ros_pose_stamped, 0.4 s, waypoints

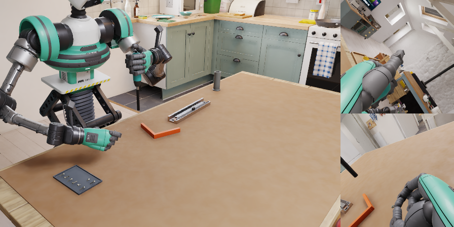R 480 -177 100, -24 89 -39, 96 27 1, 0, tips 18 40 106, 19 53 108, 6 45 63, -10 43 56, -22 42 51. L 469 -125 376, -48 -88 4, -88 48 -2, 0, tips 65 -96 79, 22 -48 83, 5 -46 83, -11 -41 81, -29 -53 79. Base. Camera 1334 -843 658, -60 69 -41, 75 66 1
right_pose: {position: {x: 0.4802, y: -0.1768, z: 0.0997}, orientation: {x: -0.502, y: -0.664, z: -0.339, w: 0.438}}
right_gripper: {position: 0.0000}
right_thumb: {thumb_x: 0.0175, thumb_y: 0.0403, thumb_z: 0.1061}
right_index: {index_x: 0.0192, index_y: 0.0525, index_z: 0.1079}
right_middle: {middle_x: 0.0063, middle_y: 0.0451, middle_z: 0.0625}
right_ring: {ring_x: -0.0105, ring_y: 0.0431, ring_z: 0.0558}
right_little: {little_x: -0.0220, little_y: 0.0419, little_z: 0.0511}
left_pose: {position: {x: 0.4692, y: -0.1250, z: 0.3759}, orientation: {x: 0.348, y: -0.600, z: 0.372, w: 0.617}}
left_gripper: {position: 0.0000}
left_thumb: {thumb_x: 0.0649, thumb_y: -0.0955, thumb_z: 0.0793}
left_index: {index_x: 0.0217, index_y: -0.0483, index_z: 0.0835}
left_middle: {middle_x: 0.0050, middle_y: -0.0458, middle_z: 0.0832}
left_ring: {ring_x: -0.0110, ring_y: -0.0407, ring_z: 0.0805}
left_little: {little_x: -0.0295, little_y: -0.0526, little_z: 0.0792}
base: {forward: 0.0000, left: 0.0000, turn_left: 0.000}

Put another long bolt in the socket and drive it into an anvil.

right_pose: {position: {x: 0.4879, y: -0.1394, z: 0.1092}, orientation: {x: -0.471, y: -0.616, z: -0.398, w: 0.491}}
right_thumb: {thumb_x: 0.0195, thumb_y: 0.0559, thumb_z: 0.0960}
right_index: {index_x: 0.0223, index_y: 0.0375, index_z: 0.0964}
right_middle: {middle_x: 0.0063, middle_y: 0.0452, middle_z: 0.0625}
right_ring: {ring_x: -0.0107, ring_y: 0.0434, ring_z: 0.0555}
right_little: {little_x: -0.0215, little_y: 0.0419, little_z: 0.0511}
left_pose: {position: {x: 0.4699, y: -0.1265, z: 0.3719}, orientation: {x: 0.351, y: -0.600, z: 0.374, w: 0.614}}
left_thumb: {thumb_x: 0.0644, thumb_y: -0.0955, thumb_z: 0.0797}
left_index: {index_x: 0.0218, index_y: -0.0489, index_z: 0.0805}
left_middle: {middle_x: 0.0050, middle_y: -0.0464, middle_z: 0.0795}
left_ring: {ring_x: -0.0111, ring_y: -0.0416, ring_z: 0.0779}
left_little: {little_x: -0.0295, little_y: -0.0523, little_z: 0.0786}
